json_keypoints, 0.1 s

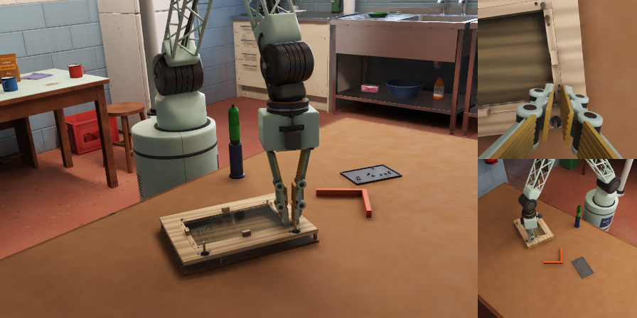R 135 -710 58, -1 -4 -100, 98 -20 0, 11. Base. Camera -254 -1656 574, 26 90 -35, 95 -30 -5
{"arm": {"points": [136.4, -705.3, 177.4, 119.9, -706.7, 57.6, 150.3, -712.9, 57.5]}, "base": [0.0, 0.0, 0.000]}

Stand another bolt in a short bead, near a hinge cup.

{"arm": {"points": [135.9, -706.1, 183.5, 119.3, -707.6, 63.7, 149.7, -713.8, 63.6]}, "base": [0.1, 0.1, 0.000]}
